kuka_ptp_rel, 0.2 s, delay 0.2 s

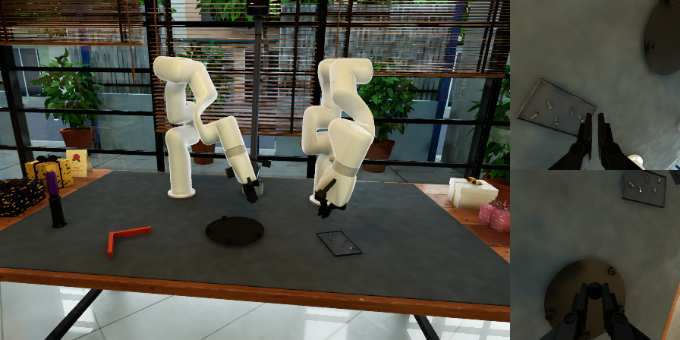R joints 69 -1 -20 142 25 22 -86, 363 29 132, 9 35 -93, 91 36 22, 19. L joints -26 -1 25 136 20 55 -49, 440 282 120, -14 -28 -95, -56 -77 31, 8. Camera 1378 136 528, -95 -9 -29, -10 100 2

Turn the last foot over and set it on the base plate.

R: PTP_REL {A1 0.72, A2 3.89, A3 1.15, A4 -3.82, A5 -5.38, A6 6.23, A7 -2.06}
R: GRIP(0.0)
L: PTP_REL {A1 0.24, A2 -0.95, A3 0.61, A4 4.42, A5 -6.65, A6 -6.29, A7 -0.25}
L: GRIP(8.9)
